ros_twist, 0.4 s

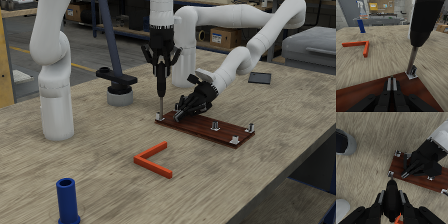R 255 -54 193, -1 1 -100, 93 36 0, 28. L 308 -19 36, -23 -85 -47, -97 26 0, 2. Camera 1074 -1027 571, -58 72 -38, 77 63 1

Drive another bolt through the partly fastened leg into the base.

right_twist: {linear: {x: -0.001, y: 0.001, z: -0.003}, angular: {x: 0.00, y: 0.00, z: 0.00}}
right_gripper: {position: 0.000}
left_twist: {linear: {x: 0.000, y: 0.000, z: 0.000}, angular: {x: 0.00, y: 0.00, z: 0.00}}
left_gripper: {position: 0.000}
